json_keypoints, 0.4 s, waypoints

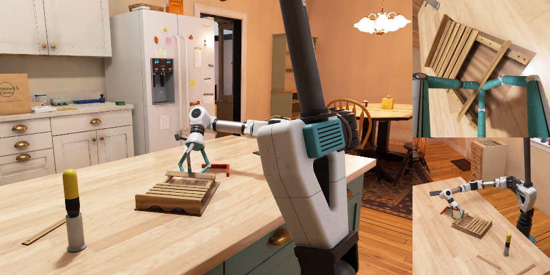R 660 -165 25, -31 52 -80, 41 -68 -61, 3, tips 0 -10 165, 6 5 165, -6 4 165. Base. Camera -248 645 446, 69 -69 -20, -71 -70 -1
{"arm": {"points": [697.6, -227.7, 120.1, 655.2, -157.5, 31.8, 664.8, -173.3, 17.6], "thumb": [0.0, -9.6, 165.3], "index": [5.8, 4.5, 165.2], "middle": [-5.6, 4.4, 165.1]}, "base": [0.0, 0.0, 0.000]}

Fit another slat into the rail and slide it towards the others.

{"arm": {"points": [680.4, -198.7, 145.5, 661.4, -168.5, 30.5, 671.5, -185.2, 26.1], "thumb": [0.0, -5.0, 163.1], "index": [3.1, 1.5, 163.4], "middle": [-1.9, 0.6, 162.7]}, "base": [0.1, -0.1, 0.000]}
